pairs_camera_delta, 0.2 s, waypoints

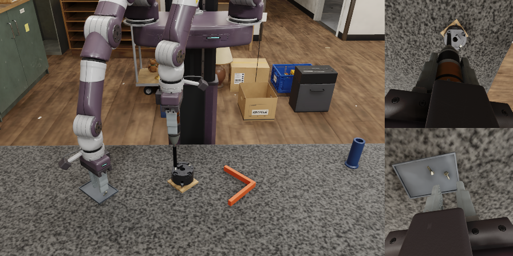R -294 183 1027, 1 85 53, 77 34 -55, 26. L -56 -6 968, 1 85 53, 11 -53 84, 37. Base. Camera 748, 0 -85 -53

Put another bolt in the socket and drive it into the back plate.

R: position x=+0 y=+8 z=+4 rotation rx=-0.2 ry=-0.3 rz=+0.2 | L: position x=+0 y=-1 z=-1 rotation rx=+0.0 ry=+0.0 rz=+0.0 grip=-10 | base forward=+0 left=+0 turn_left=+0.0
